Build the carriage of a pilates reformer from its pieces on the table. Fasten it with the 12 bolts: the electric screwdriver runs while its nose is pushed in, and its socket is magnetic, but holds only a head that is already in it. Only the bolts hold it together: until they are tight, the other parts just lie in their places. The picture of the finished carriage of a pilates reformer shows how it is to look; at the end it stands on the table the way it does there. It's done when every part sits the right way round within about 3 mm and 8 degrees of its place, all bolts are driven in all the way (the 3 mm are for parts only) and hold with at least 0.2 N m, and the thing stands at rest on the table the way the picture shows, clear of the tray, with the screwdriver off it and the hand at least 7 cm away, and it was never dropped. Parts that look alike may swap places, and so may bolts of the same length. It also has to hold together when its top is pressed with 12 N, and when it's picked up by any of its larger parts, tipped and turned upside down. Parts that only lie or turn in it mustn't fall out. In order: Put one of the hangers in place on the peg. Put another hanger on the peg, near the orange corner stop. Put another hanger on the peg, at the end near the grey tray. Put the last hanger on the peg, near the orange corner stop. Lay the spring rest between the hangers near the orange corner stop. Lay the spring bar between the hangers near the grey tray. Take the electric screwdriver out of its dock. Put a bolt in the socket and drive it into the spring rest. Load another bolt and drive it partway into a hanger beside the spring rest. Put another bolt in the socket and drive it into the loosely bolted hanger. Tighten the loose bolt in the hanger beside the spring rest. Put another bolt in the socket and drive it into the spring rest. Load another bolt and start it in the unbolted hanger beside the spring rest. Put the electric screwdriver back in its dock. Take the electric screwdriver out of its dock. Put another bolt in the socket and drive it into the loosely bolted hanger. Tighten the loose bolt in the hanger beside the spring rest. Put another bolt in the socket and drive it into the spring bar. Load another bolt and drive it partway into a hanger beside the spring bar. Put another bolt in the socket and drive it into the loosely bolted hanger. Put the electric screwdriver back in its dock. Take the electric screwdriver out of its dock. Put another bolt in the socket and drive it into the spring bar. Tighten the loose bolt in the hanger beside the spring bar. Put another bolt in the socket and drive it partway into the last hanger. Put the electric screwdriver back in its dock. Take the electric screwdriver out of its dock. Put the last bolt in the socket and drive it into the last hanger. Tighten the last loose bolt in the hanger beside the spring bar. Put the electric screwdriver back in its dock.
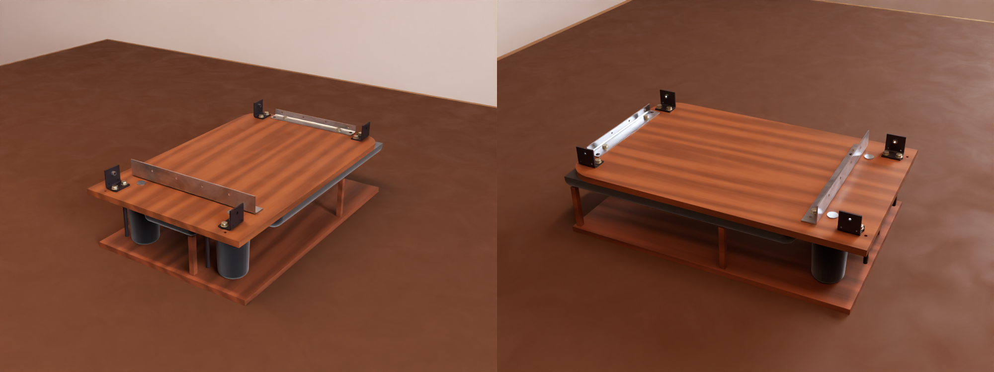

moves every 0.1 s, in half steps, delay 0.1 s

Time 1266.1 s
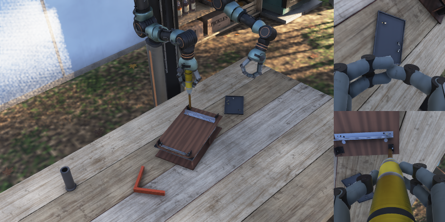C539 R504760616502600501413501549023t500480645i512521646m488519646e454713677 L578781654457583464410456507000t500505628i512497629m488496630e554712734

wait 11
L501500503
R499492502 L510506506503504493500t500501500i500499500m500499500
R499484502 L523516512505508483500t500504501i500495501m500496501
R499480502 L539528520510516472500t500506501i500493501m500494501
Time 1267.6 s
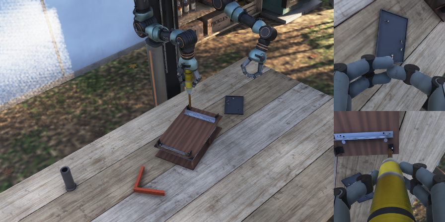C539 R504759616501600501413501549023t500480645i512521646m488519646e454713677 L580783655461586467408462509000t500507629i512495630m488494630e555712734

R499480502 L553540528514522465500t500506501i500494501
R499474502 L564544533517526459500
R499462502 L572544536520532456500m500498500
R499460502 L572536534522534457500i500499500
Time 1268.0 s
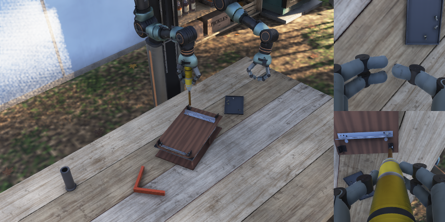C539 R504753616502600501413501549023t500480645i512521646m488519646e455713677 L594793662483597484404487525005t500512630i512490631m488490631e557711730

R497464501 L572530534522538457500
R497476501 L569522531522538462500
L562516528523536466500
L550510521517530475500
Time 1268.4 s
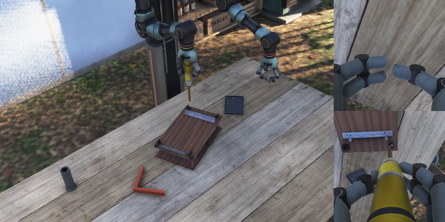C539 R504749616502600501413501549023t500480645i512521646m488519646e456713676 L610799669509600502414507551006t500512630i512489631m488489631e560709725

L534510516512522481500
L518504509506510490500
R499496502 L503500503
hold
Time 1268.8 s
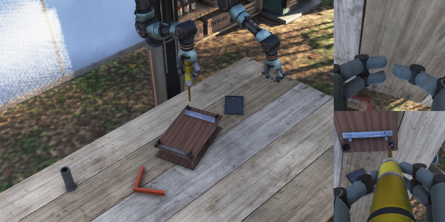C539 R504749616502600501413501549023t500480645i512521646m488519646e456713676 L616800671518598506421511560006t500512630i512489631m488489631e561709723

hold
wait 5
B500498500
B500491500
B500479500
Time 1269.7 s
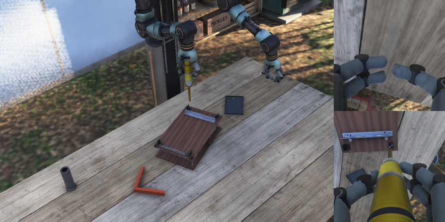C539 R503748615501600501413501549023t500480645i512521646m488519646e455713675 L615800670518598506420511559006t500512630i512489631m488489631e559709722

B500466500
B500454500
B500445499
B500441499
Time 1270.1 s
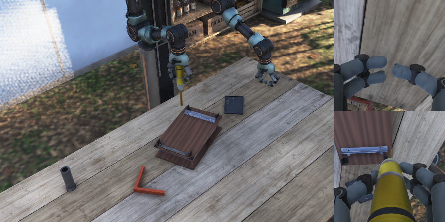C539 R488749603501600501413501549023t500480645i512521646m488519646e440713663 L600800658518598506420511560006t500512630i512489631m488489631e545709711

B500437499
B500439500
B500441500
B500447499
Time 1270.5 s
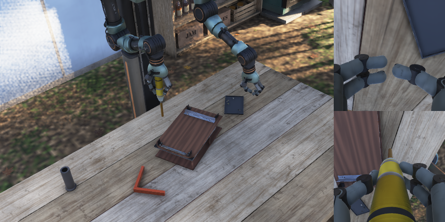C539 R467749586502600501413501549023t500480645i512521646m488519646e420713646 L578800640518598506421511560006t500512630i512489631m488489631e524709694

B500453499
B500464500
B500476500
B500489500
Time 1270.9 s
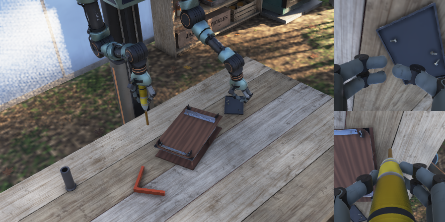C539 R453749575502600502413501549023t500480645i512521646m488519646e408713637 L566800630518598506421511560006t500512630i512489631m488489631e513709684

hold
hold
hold
hold
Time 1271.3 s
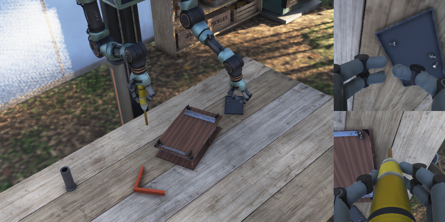C539 R454748576501600501413501549023t500480645i512521646m488519646e406713636 L566800630518598506421511560006t500512630i512489631m488489631e511709683

hold
hold
hold
hold
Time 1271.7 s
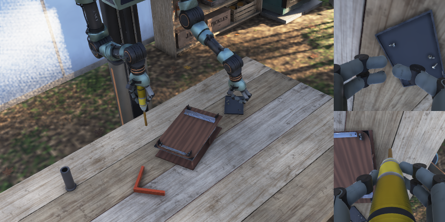C539 R453749575502600501413501549023t500480645i512521646m488519646e406713636 L565800629518598506421511560006t500512630i512489631m488489631e511709683

hold
hold
hold
hold
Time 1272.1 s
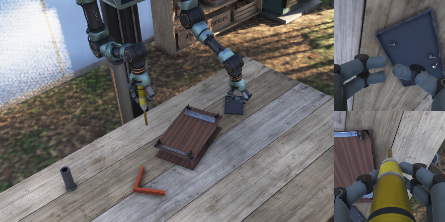C539 R453749575501600501413501549023t500480645i512521646m488519646e406713636 L565800630518598506421511560006t500512630i512489631m488489631e511709683

hold
hold
hold
hold
hold
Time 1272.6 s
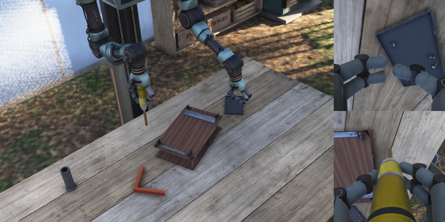C539 R453749575501600501413501549023t500480645i512521646m488519646e406713636 L565800630518598506421511560006t500512630i512489631m488489631e511709683

hold
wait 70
L499502502498498499500
L499518502496494498500
L499534502494490500500
